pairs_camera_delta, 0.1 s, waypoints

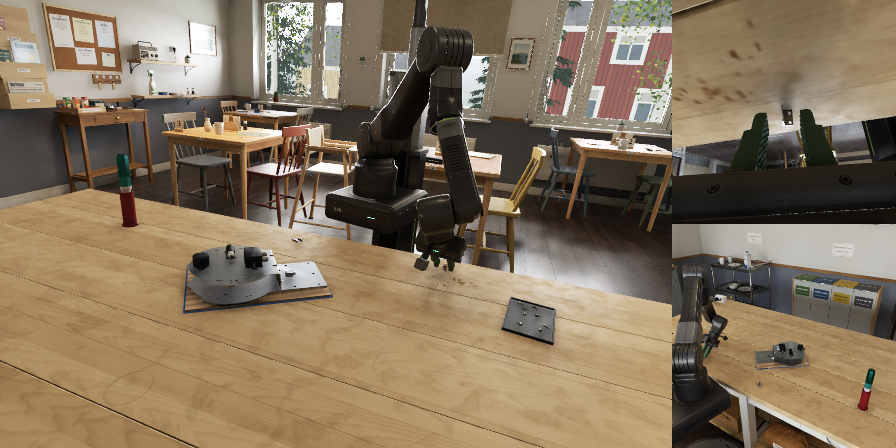R 281 104 1050, 30 56 77, -84 -23 50, 28. Base. Camera 1227, 5 -94 -34

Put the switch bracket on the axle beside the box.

position x=+2 y=+4 z=+6
